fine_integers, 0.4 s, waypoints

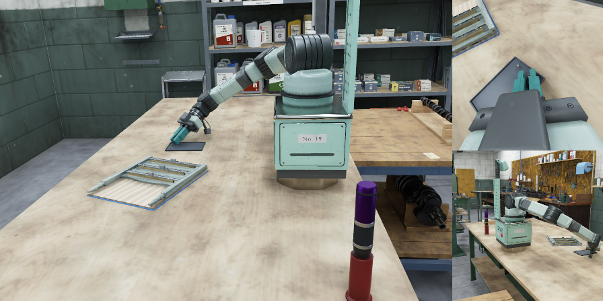R 504 -326 783, 54 63 -56, 76 -65 0, 11. Camera 81 1213 1284, 13 -93 -33, -99 -12 -5
50396,-32568,78292,-22510,-10318,-11879,1100

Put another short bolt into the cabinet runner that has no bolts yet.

50621,-32386,78290,-22514,-10322,-11885,1100
